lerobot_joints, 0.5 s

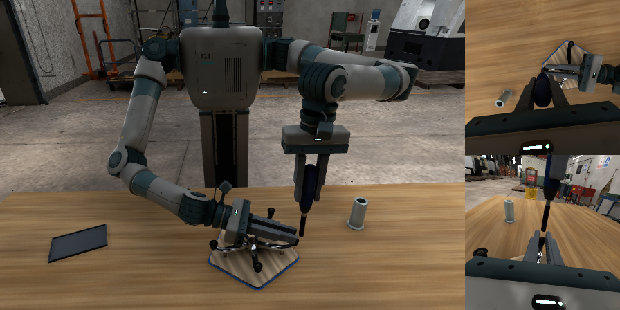R joints 43 14 -59 79 -77 33 -64, 648 175 78, 17 96 -23, 98 -18 0, 15. L joints 86 35 -79 92 -94 98 -124, 654 199 208, 0 0 -100, 0 -100 0, 31. Torso joints 687. Camera 1173 22 586, -89 1 -46, 2 100 -1
{"right_j1.pos": 42.9, "right_j2.pos": 14.4, "right_j3.pos": -59.4, "right_j4.pos": 79.0, "right_j5.pos": -76.5, "right_j6.pos": 33.3, "right_j7.pos": -63.5, "right_grip.pos": 12, "left_j1.pos": 85.7, "left_j2.pos": 35.0, "left_j3.pos": -79.2, "left_j4.pos": 92.1, "left_j5.pos": -93.6, "left_j6.pos": 98.2, "left_j7.pos": -123.5, "left_grip.pos": 24, "t1.pos": 687.4}

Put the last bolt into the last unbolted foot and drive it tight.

{"right_j1.pos": 43.2, "right_j2.pos": 14.4, "right_j3.pos": -60.3, "right_j4.pos": 78.5, "right_j5.pos": -77.4, "right_j6.pos": 33.4, "right_j7.pos": -62.6, "right_grip.pos": 12, "left_j1.pos": 85.4, "left_j2.pos": 34.0, "left_j3.pos": -79.3, "left_j4.pos": 92.4, "left_j5.pos": -93.7, "left_j6.pos": 98.1, "left_j7.pos": -122.2, "left_grip.pos": 12, "t1.pos": 686.9}
